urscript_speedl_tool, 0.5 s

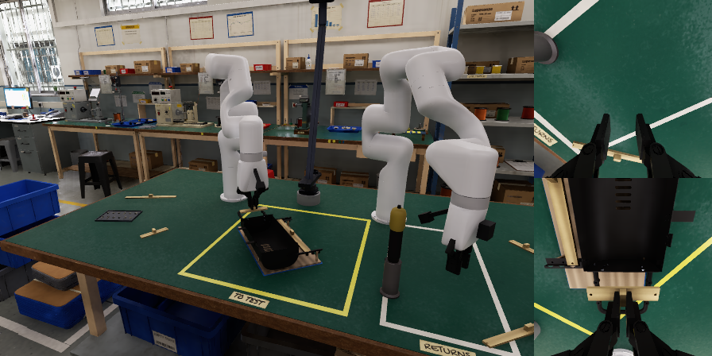R -56 417 1048, 0 100 0, -95 0 -32, 7. L 459 441 696, 0 100 0, 80 0 60, 34. Camera 530, -1 30 95, 100 2 0

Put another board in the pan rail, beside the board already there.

speedl(in_tool([0.000, 0.000, 0.000, 0.00, 0.00, 0.00]), a=5) # right
rq_move(254) # right
speedl(in_tool([-0.223, -0.014, 0.025, 0.00, 0.01, 0.53]), a=5) # left
rq_move(158) # left
